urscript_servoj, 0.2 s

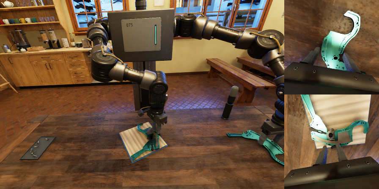R joints 72 -13 -108 78 -73 -16 58, 406 66 66, 2 -2 -100, -83 -55 -1, 29. L joints 70 58 -118 57 -46 13 -75, 449 631 23, 0 0 -100, 14 -99 0, 76. Torso joints 823. Base. Camera 913 33 572, -87 -5 -49, -3 100 -5
servoj([1.2515, -0.2207, -1.8906, 1.3541, -1.2799, -0.2745, 1.0056]) # right
rq_move(188) # right
servoj([1.2229, 1.0153, -2.0641, 0.9991, -0.7954, 0.2256, -1.3076]) # left
rq_move(79) # left
set_torso([0.823])
set_base([0.000, 0.000, 0.0000])

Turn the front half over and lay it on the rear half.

servoj([1.2515, -0.2202, -1.8905, 1.3557, -1.2801, -0.2751, 1.0064]) # right
servoj([1.2054, 1.0050, -2.0624, 0.9809, -0.7814, 0.2309, -1.3072]) # left
set_base([0.000, 0.000, 0.0003])
